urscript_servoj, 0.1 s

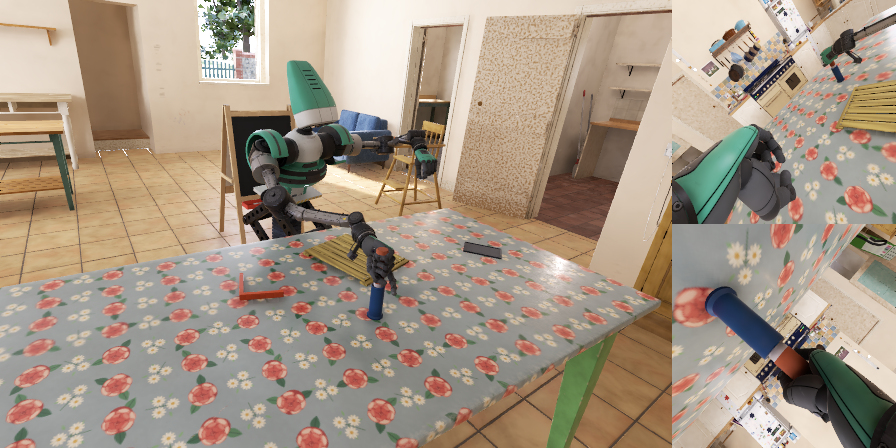R joints 74 27 -43 50 -10 -43 -33, 814 -422 912, 42 -89 -15, 86 45 -25, 0, tips 32 78 95, 29 110 121, 6 34 70, -9 30 66, -22 29 66. L joints 82 76 -52 113 91 -56 1, 551 240 1008, 22 -14 -97, -79 55 -26, 3, tips 18 -34 107, 18 -60 108, 6 -43 74, -10 -40 66, -21 -39 59. Torso joints 170. Base. Camera 1310 -1151 1424, -61 69 -38, 73 68 6
servoj([1.2861, 0.4643, -0.7485, 0.8812, -0.1817, -0.7575, -0.5762]) # right
rq_move(255) # right
set_thumb([0.032, 0.078, 0.095]) # right
set_index([0.029, 0.110, 0.121]) # right
set_middle([0.006, 0.034, 0.070]) # right
set_ring([-0.009, 0.030, 0.066]) # right
set_little([-0.022, 0.029, 0.066]) # right
servoj([1.4298, 1.3253, -0.9049, 1.9806, 1.5901, -0.9831, 0.0247]) # left
rq_move(247) # left
set_thumb([0.018, -0.034, 0.107]) # left
set_index([0.018, -0.060, 0.108]) # left
set_middle([0.006, -0.043, 0.074]) # left
set_ring([-0.010, -0.040, 0.066]) # left
set_little([-0.021, -0.039, 0.059]) # left
set_torso([0.170])
set_base([0.000, 0.000, 0.0000])

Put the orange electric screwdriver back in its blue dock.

servoj([1.2882, 0.4604, -0.7478, 0.8758, -0.1881, -0.7581, -0.5687]) # right
set_thumb([0.031, 0.057, 0.115]) # right
set_index([0.025, 0.108, 0.122]) # right
set_middle([0.005, 0.037, 0.082]) # right
set_ring([-0.010, 0.032, 0.069]) # right
set_little([-0.022, 0.034, 0.060]) # right
rq_move(248) # left
set_index([0.018, -0.060, 0.107]) # left
set_middle([0.006, -0.044, 0.074]) # left
set_base([0.000, 0.000, 0.0001])
